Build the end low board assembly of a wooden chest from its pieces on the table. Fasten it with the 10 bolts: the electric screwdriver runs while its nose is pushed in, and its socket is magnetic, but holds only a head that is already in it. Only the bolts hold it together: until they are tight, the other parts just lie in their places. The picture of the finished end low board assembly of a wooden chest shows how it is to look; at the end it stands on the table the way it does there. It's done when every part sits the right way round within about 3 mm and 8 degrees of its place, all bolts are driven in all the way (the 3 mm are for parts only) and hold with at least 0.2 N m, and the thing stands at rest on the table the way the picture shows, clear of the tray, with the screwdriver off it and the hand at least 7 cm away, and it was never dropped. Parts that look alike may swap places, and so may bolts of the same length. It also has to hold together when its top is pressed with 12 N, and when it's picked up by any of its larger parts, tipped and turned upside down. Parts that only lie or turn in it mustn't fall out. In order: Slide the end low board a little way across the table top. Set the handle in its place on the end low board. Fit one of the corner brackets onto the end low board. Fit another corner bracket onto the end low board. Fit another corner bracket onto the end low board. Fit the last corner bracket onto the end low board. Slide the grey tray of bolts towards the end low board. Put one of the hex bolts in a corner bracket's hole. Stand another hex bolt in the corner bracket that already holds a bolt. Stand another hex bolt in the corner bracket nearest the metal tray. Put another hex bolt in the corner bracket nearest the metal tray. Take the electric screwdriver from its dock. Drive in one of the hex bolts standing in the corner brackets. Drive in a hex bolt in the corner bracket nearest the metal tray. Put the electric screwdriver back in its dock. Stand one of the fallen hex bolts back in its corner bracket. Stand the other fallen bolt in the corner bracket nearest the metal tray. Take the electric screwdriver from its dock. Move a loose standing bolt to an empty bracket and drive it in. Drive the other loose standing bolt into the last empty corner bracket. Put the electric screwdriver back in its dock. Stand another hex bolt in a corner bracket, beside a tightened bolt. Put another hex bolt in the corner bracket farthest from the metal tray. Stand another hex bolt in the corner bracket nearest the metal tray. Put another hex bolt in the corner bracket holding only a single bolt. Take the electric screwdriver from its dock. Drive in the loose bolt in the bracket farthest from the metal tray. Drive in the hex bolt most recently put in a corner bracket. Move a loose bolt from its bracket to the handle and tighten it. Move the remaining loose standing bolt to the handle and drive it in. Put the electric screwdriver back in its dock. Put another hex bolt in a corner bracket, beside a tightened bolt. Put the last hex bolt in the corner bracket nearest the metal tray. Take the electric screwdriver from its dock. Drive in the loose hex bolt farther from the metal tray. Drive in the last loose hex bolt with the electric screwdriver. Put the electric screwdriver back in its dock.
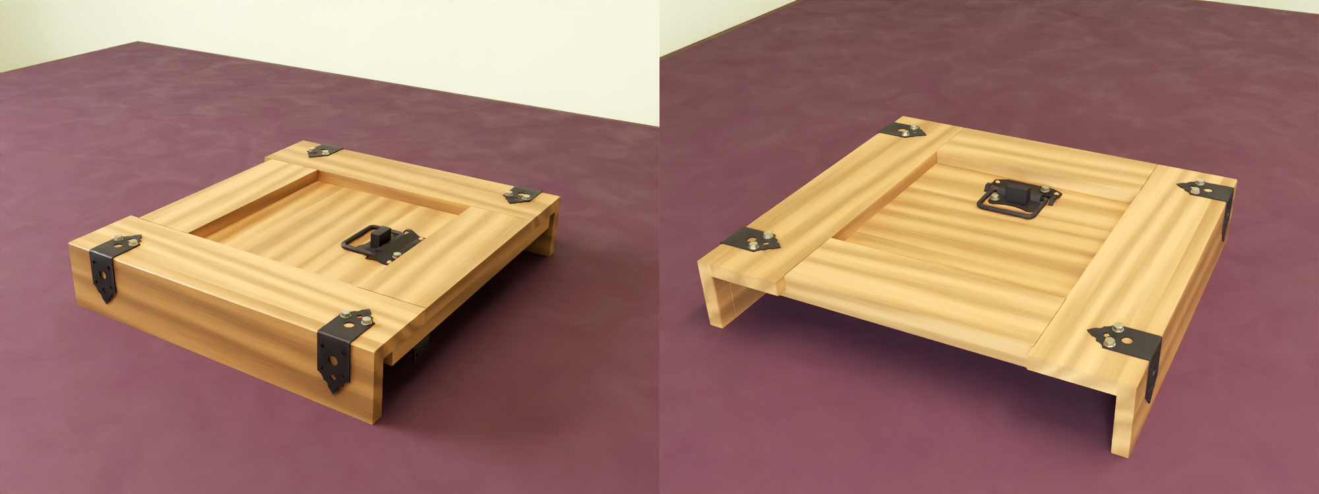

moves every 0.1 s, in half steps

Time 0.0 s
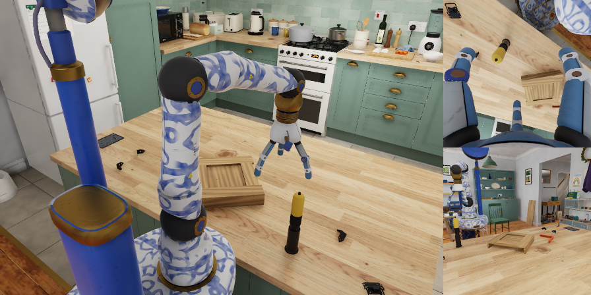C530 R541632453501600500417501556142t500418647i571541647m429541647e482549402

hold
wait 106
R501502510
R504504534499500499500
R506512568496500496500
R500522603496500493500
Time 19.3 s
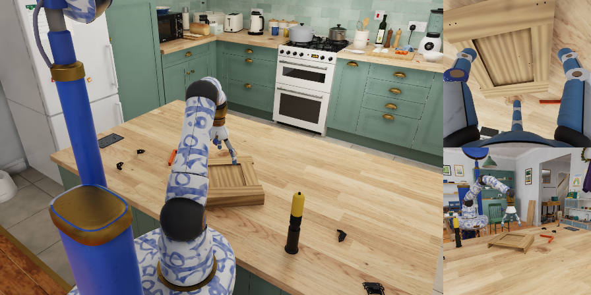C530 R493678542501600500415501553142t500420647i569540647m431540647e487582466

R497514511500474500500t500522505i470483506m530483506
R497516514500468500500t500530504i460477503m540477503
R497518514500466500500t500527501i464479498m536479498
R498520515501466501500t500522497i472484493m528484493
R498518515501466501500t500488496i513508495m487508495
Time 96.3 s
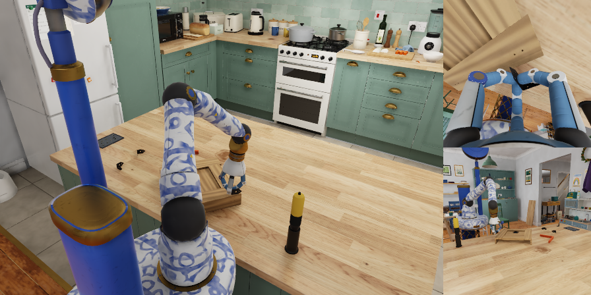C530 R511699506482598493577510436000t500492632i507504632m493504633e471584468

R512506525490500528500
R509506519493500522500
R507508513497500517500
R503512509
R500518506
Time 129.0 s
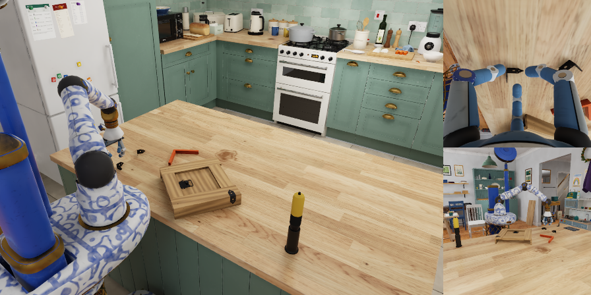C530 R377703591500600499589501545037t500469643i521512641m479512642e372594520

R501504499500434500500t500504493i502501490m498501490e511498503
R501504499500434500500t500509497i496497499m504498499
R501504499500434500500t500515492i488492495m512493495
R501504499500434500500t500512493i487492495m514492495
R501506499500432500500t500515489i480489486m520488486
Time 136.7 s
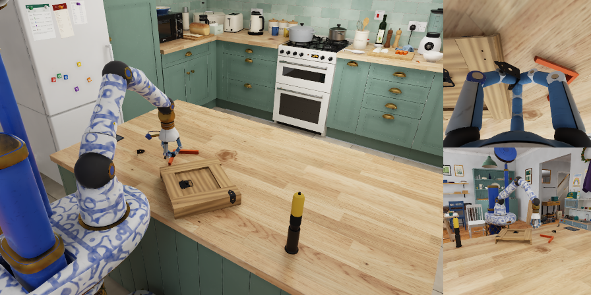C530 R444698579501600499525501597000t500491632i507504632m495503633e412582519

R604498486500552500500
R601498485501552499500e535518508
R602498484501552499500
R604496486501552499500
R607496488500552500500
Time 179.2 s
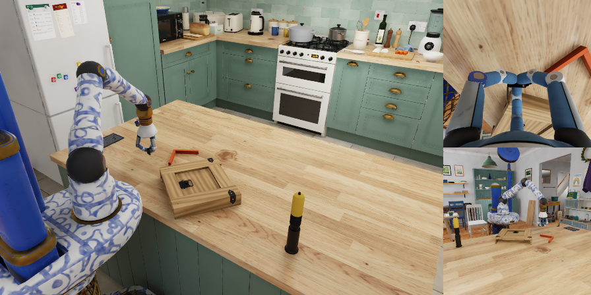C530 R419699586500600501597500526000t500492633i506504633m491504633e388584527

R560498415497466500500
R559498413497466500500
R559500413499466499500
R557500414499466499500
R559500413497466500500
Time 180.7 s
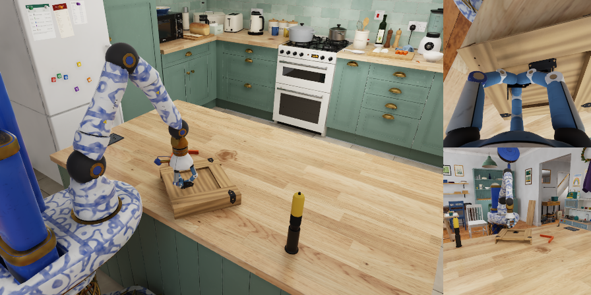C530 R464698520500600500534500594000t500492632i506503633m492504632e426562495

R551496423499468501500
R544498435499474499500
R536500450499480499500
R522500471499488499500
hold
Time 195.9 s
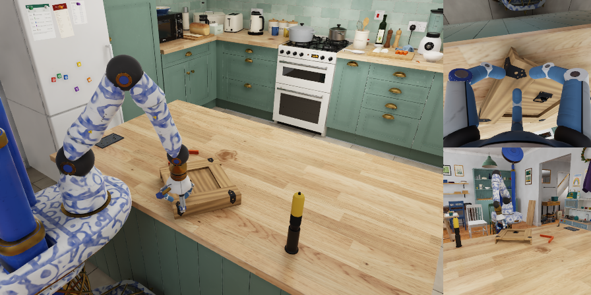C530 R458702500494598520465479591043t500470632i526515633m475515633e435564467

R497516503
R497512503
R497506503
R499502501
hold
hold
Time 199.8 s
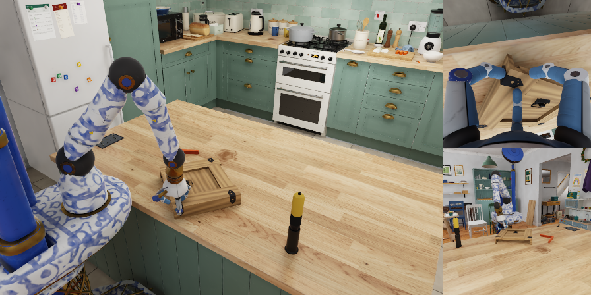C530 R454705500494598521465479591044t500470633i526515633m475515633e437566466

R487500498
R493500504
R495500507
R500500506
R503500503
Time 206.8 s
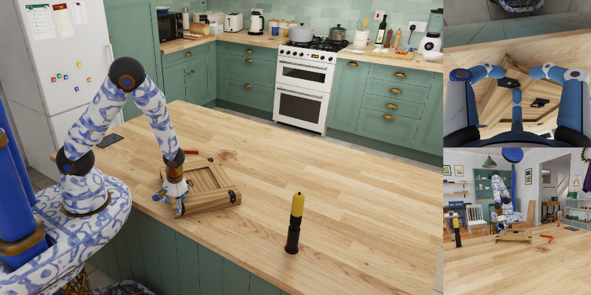C530 R454705500494598520465479591044t500470634i526515633m475515633e437566466

R502492490
R502482493t500500499
R500470497
R500466500
R500476500
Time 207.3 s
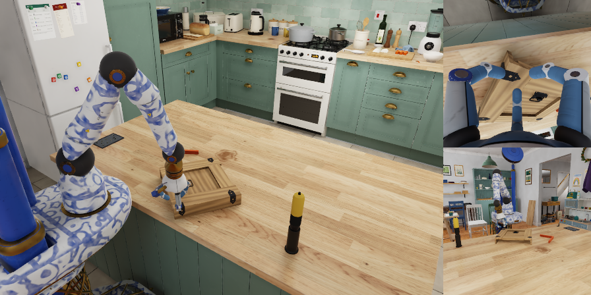C530 R455699499494598520465479591044t500470633i526515633m475515633e431562466

hold
hold
hold
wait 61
R500498500
R500488500
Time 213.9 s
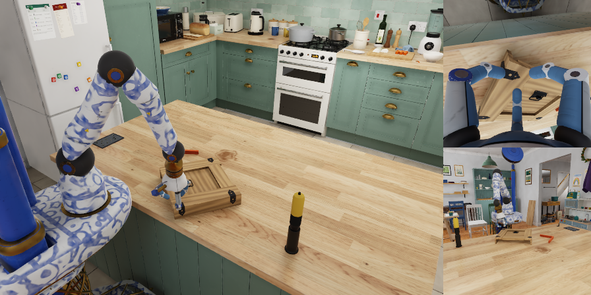C530 R454698499494598520465479591044t500470633i526515633m475515633e430561466

R500474500
R500478500
hold
hold
hold
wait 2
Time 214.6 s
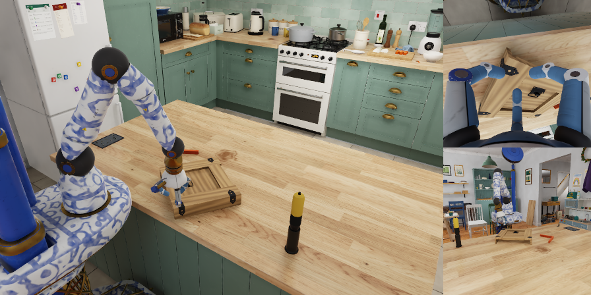C530 R455695499494598520465479591044t500470633i526515633m475515633e427559466

hold
B500502500
B500510500
B500522500
B500533500
B500537500
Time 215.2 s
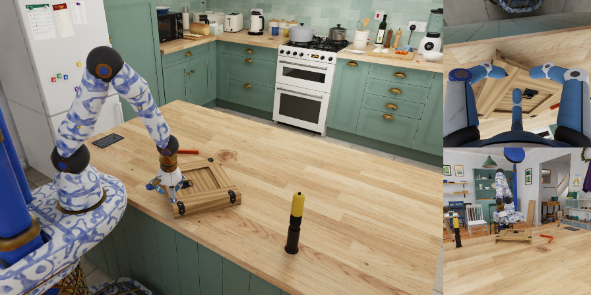C530 R448695504494598521465479591044t500470633i526515633m475515633e420559471

B500535500
B500528500
B500516499
hold
R503500497
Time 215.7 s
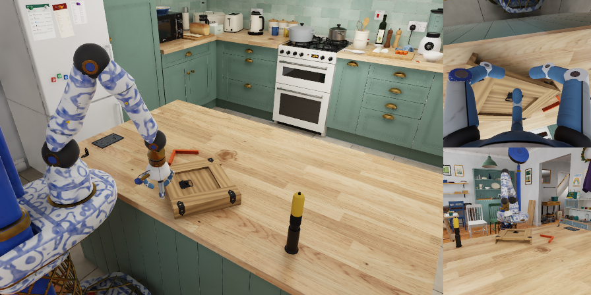C530 R438695511494598520466479591044t500470633i526515633m475515633e410559478

hold
hold
hold
hold
hold
hold
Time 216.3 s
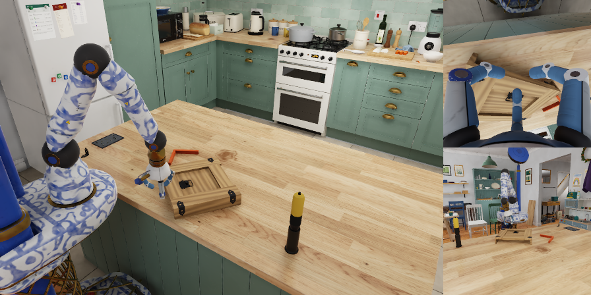C530 R438695511494598520466479591044t500470633i526515633m475515633e410559478

hold
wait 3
R488500511t500499500m499501500
R468500527499500499500t500501500
R449500545497500500500t500498500i502501500m498501500
R436500554497500500500i501501500
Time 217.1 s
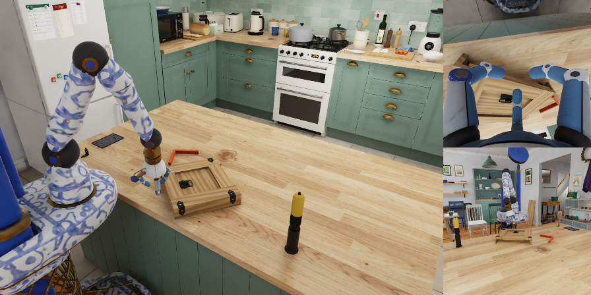C530 R432695516494598519465480592045t500470633i526515633m474515633e408558481

R427502562496500498500t500497502i503502502m497501502
R431502561496500498500i502501502m498501502
R459500538
R487500512
hold
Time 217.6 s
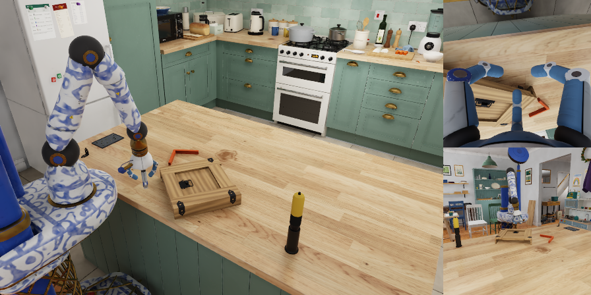C530 R419696527495598517465483592051t500467634i529517634m471516635e403556490

hold
hold
hold
hold
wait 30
R491500511497500500500t500496504i504503506m495503506
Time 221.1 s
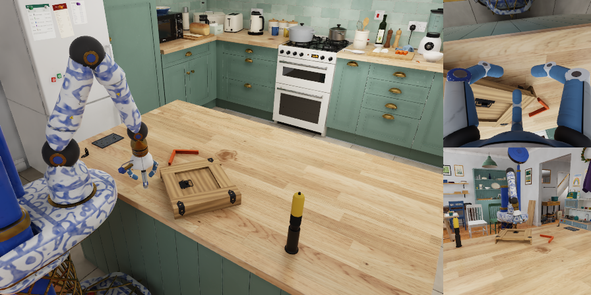C530 R419696527495598517465482592051t500467635i529517635m471516635e403556489

R475500532493500498500t500490512i508504511m490506512
R457502554489500497500t500485511i512507510m487508510
R442504570486500497500t500488507i510506507m490506506
R433506578485500495500t500493502m495503502
R431506581483500494500
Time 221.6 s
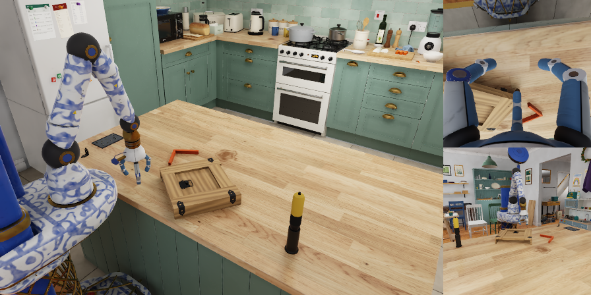C530 R408697541498600507465493594082t500452647i542525647m457525646e393557506

R426504577487500495500
R422502572493500498500t500499500
R418504565497500500500
R417504561
R416506559500498500500
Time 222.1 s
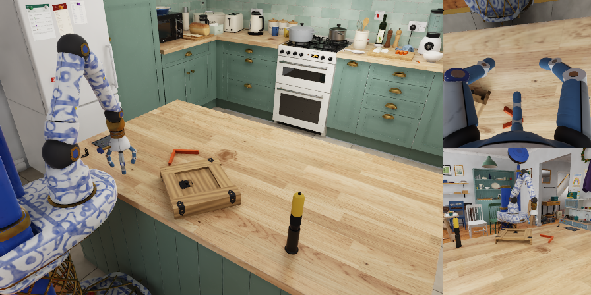C530 R387698560500600499465501594084t500450647i543525647m457525647e379560520

R419504559
R417502561
R417502558
R419502559
R421504559e454522527
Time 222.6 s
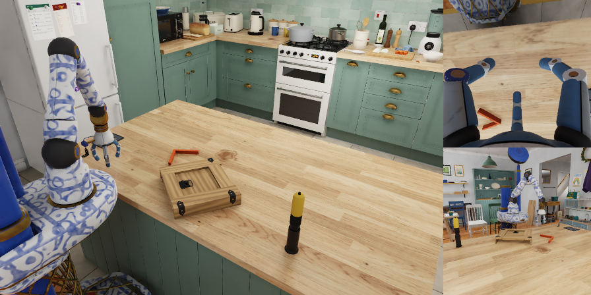C530 R367699574501600499465501594084t500450647i543525647m457525647e367565528

R420504561
R419506559
R416506562
R414504561
R414504561
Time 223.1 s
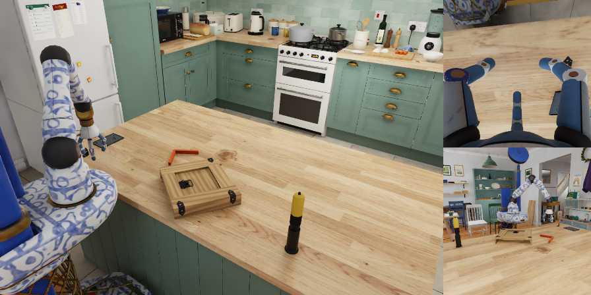C530 R343701592501600499465501594084t500450647i543525647m457525647e354574536

R416506559
R417506558
R422504557
R433502548
R448502538
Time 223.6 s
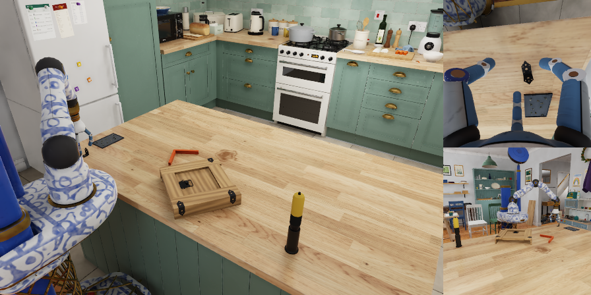C530 R321702607501600499465502594084t500450647i543525647m457525647e344586544

R468502524
R487500512
R497500503
hold
hold
hold
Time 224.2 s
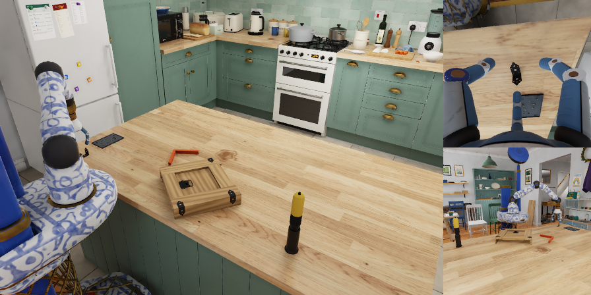C530 R317702610500600499465501594084t500450647i543525647m457525647e342589545

hold
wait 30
R500492500
R500484500
R500484500
R500492500
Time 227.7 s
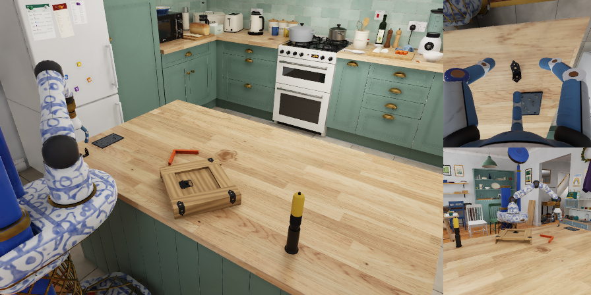C530 R317700611500600500465501594084t500450647i543525647m457525647e342588544

hold
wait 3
B500503500
B500510500
B500519500
B500528500
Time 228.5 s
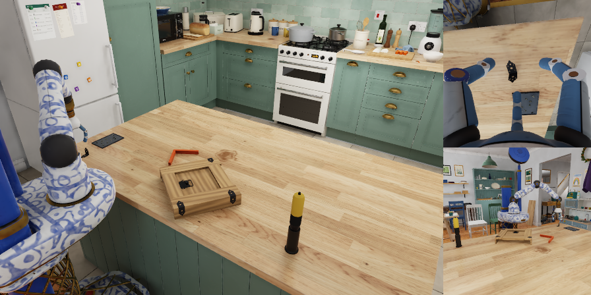C530 R314700613500600500465500594084t500450647i543525647m457525647e339588547

B500534501
B500538501
B500539500
B500537500
R501498499 B500533501
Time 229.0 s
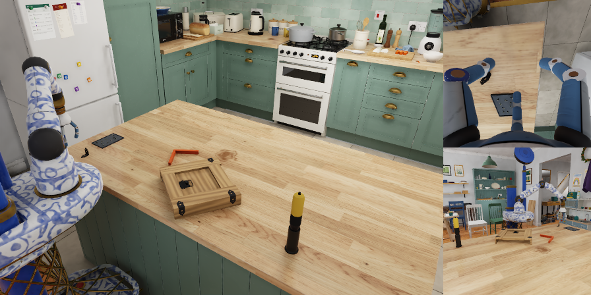C530 R298700624500600499464501593084t500450647i543525647m457525647e323588558

B500526500
B500517500
hold
hold
hold
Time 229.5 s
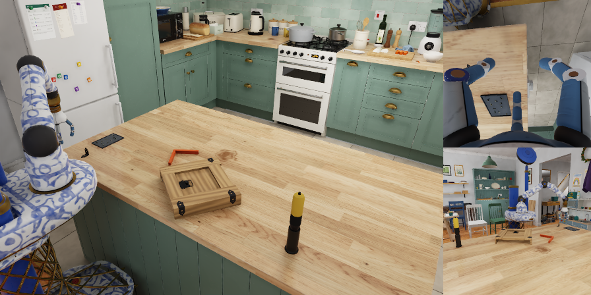C530 R291700629500600499464501593084t500450647i543525647m457525647e316588562

hold
hold
hold
hold
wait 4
Rt500501500i499499500m501499500
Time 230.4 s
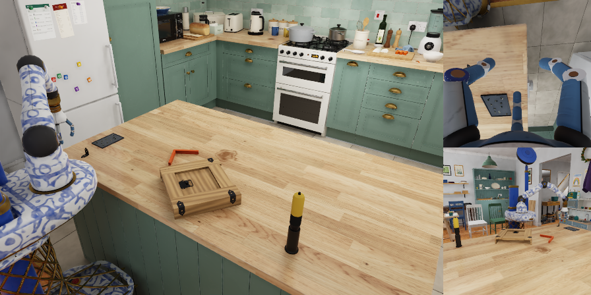C530 R291700629500600499464501593084t500450647i543525647m457525647e316588562

R509500498501506504500t500504500i496497500m504497500
R520502492502512509500t500512499i485491498m515491498
R536502489505520514500t500522496i474485493m526485493
R546504485505526520500t500531490i463479484m537479484
R554504482506532524500t500525490i472484486m528484486
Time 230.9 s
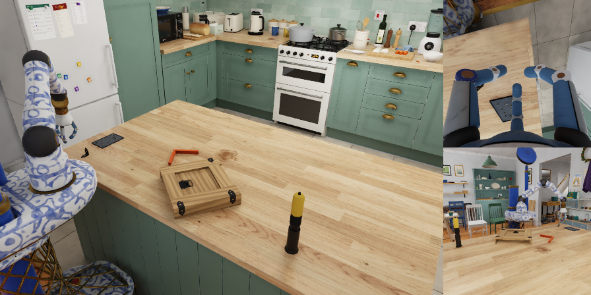C530 R298700627491599503478495597033t500472643i519511641m481511641e324583561

R560504480507536526500t500487501i515508502m486509502
R565504478506538527500t500485501i519511497m481511497
R565504478505536528500t500488497i513508498m487508498
R563506480502534531500t500502491i504503494m495503494
R563508480500534533500t500501494i498499498m502499498
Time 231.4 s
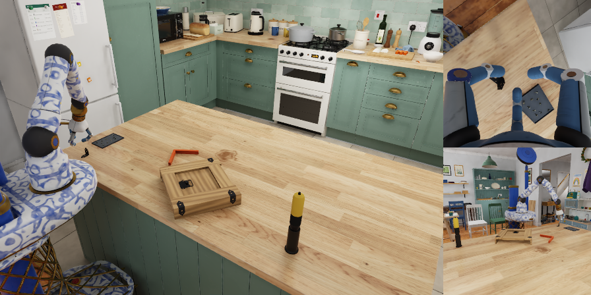C530 R316701622467593516517489598041t500470636i524514633m476514633e348576559

R562508478497532532500t500501496i499499499
R559508478496530531500t500503498i497498500m503498500
R549508482499528528500t500503499i498499499m501499499
R536510489500522524500t500504498i491495495m509495495
R517520495499514517500t500512493i481489488m519489488
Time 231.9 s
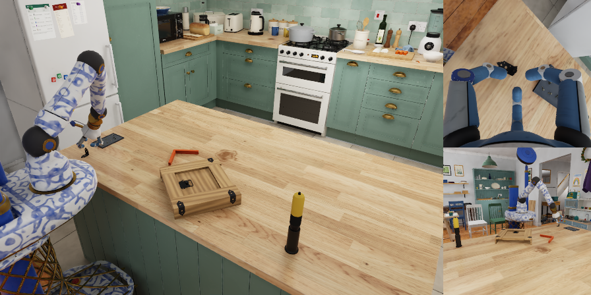C530 R329703618451583525542497591030t500473632i518511631m481511630e378582555

R500532503t500517489i476486482m524486482
R487540509500502503500t500514492i484491488m516490488
R483540508t500494505i513508509m487508509
R484534506t500490508
R486526508t500490507
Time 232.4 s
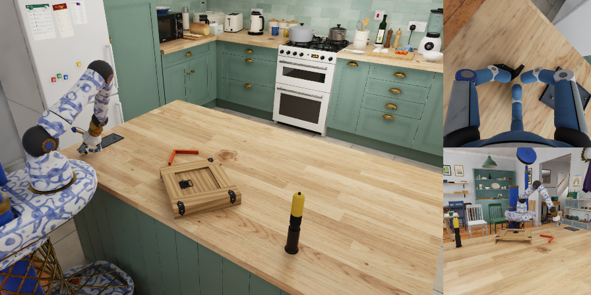C530 R325713620449582526544499590023t500479631i516509631m484509630e383592560

R488516505
R496506501t500499501
hold
Rm499500501
Rm498500501
Rt500501500
Rt500505500i496497500m503497501
hold
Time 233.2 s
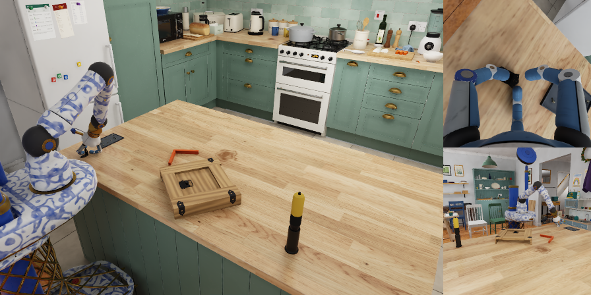C530 R324714620449582526544498590028t500478632i519511633m481511632e383594561

Rt500504500i496497500m504497500
Rt500504500i496498500m505497500
Ri496498500m505497500
Rt500503500i496498500
Rt500504500i496498500m505497500
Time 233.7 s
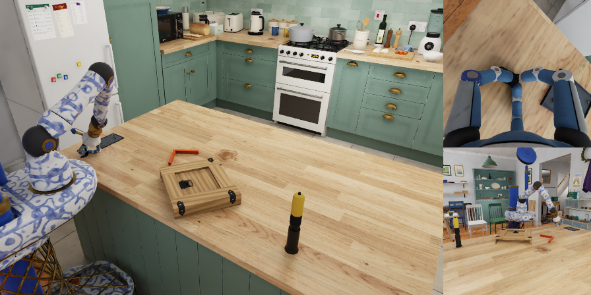C530 R324714620449582526544499590014t500484632i513507633m488507633e383594561

Rt500504500i496498500m505497500
Rt500504500i496498500m505497500
Rt500504500i496497500m505497499
Rt500504500i496497500m505497499
Rt500499500i495497500
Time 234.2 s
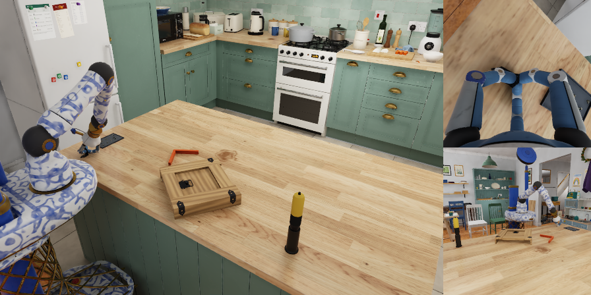C530 R324714620449582526544499590002t500490633i508504633m494504633e383594561

Rt500501499i498499499m502499499
Rt500503497i496498496m504498496
Rt500506497i494497494m507497494
Rt500506497i493496494m508496494
Rm508496494
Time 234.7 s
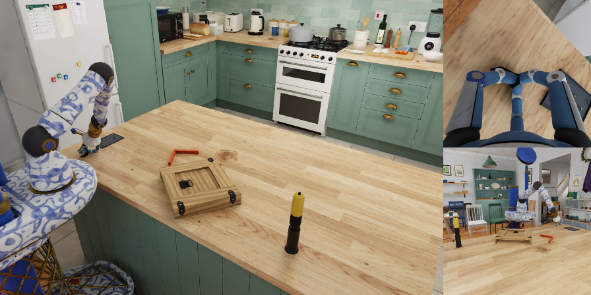C530 R324714620449582526544499590000t500490632i507504633m494503633e383594561

Rt500505497
R500498500499500499500
R500494500497500497500
R500492500496500493500
R497494503492500483500
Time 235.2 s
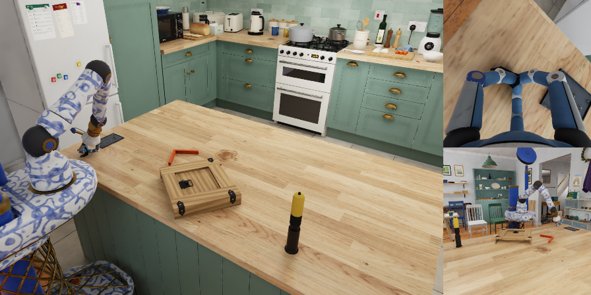C530 R324714620450583525544499590000t500490632i507504633m494503633e379591562

R496496504488500475500
R491494502484500471500
R491494502481500468500
R491496505483500467500
R490498507484500465500
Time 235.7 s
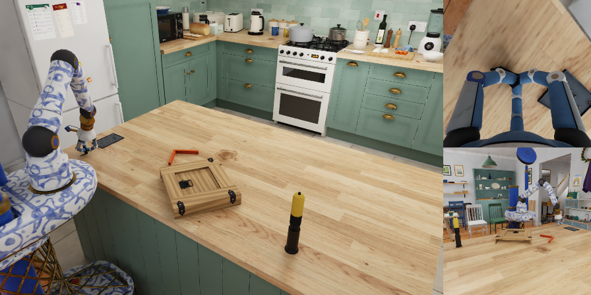C530 R324714620473596512543501590000t500491632i507504633m494503633e345583565

R490496507484500465500
R488498505483500464500
R490500504483500464500
R493500504483500464500
R493502504483500464500
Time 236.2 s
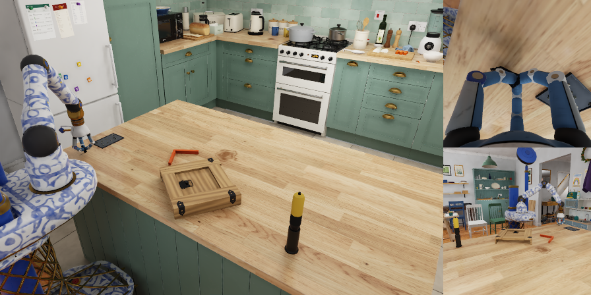C530 R323714621503600497544501590000t500491632i507504633m494503633e317588563

R493504504483500467500
R493504504483500467500
R493504504483500467500
R491506502484500465500
R493506504484500465500
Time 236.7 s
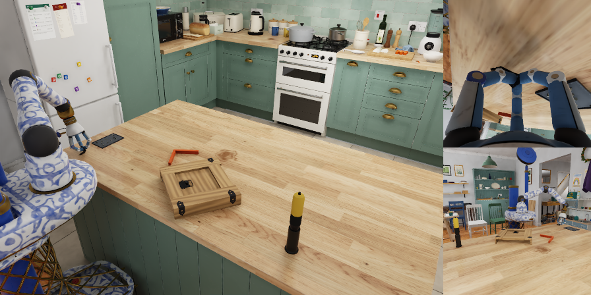C530 R323714621530594483544502590000t500491632i507504633m494503633e302604564

R493506504484500468500
R494508503484500471500
R497508503488500475500
R499506501491500481500
hold
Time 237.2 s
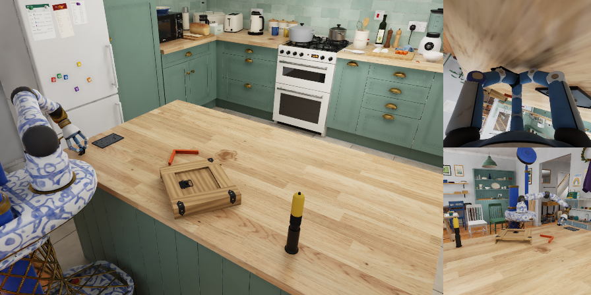C530 R323715621554579471545502589000t500491632i507504633m494503633e298622567

hold
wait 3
Rt500503498i495497496m506497496
Rt500501499i498499499m502499499
Rt500499500i501500500m499500500
Rt500499500i501501500m499501500
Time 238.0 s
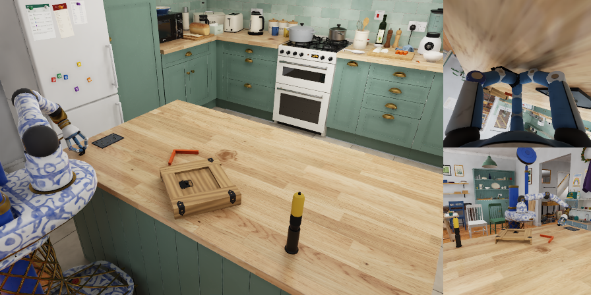C530 R323715621554579471545502589001t500490632i507504633m494503633e298622567

Rt500498500i502501500m498501500
Rt500498500i503501500m497501500
Rt500493500i506503500m492504500
Rt500489500i510506500m488507500
Rt500486501i514509500m487508500
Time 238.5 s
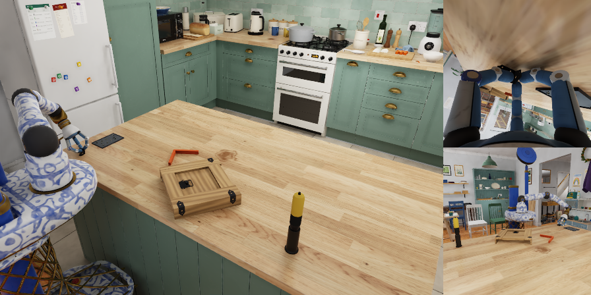C530 R323715621554579471545502589011t500485633i511506632m489506633e298622567

Rt500491500i515509500
Ri515508501
Ri514507502
Ri513505503
Ri512505504
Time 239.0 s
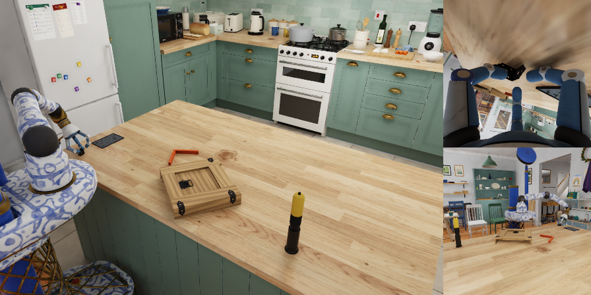C530 R323715621554579472545501589035t500474633i521514629m478512633e298621567

hold
Ri511503505
Ri511503505
Ri511503505
Ri511503505
Ri511502505
R500506500
R497492500
R494474503i511502504
